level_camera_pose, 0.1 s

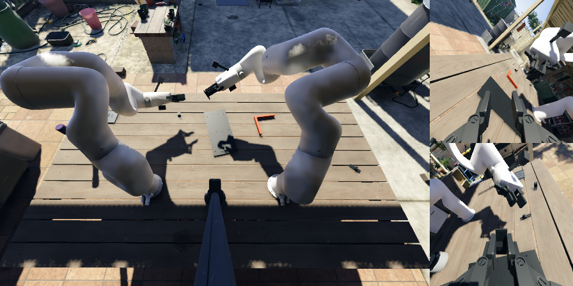R -21 559 586, -85 45 -28, -9 40 91, 17. L -190 619 596, 92 22 31, 37 -75 -56, 34. Camera 788, 0 89 46, 100 0 0
R495640396415545472491540591017 L452655399592522531537425444034

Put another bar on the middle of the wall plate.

R500640388426563475491527596000 L451657399585545529553425460034
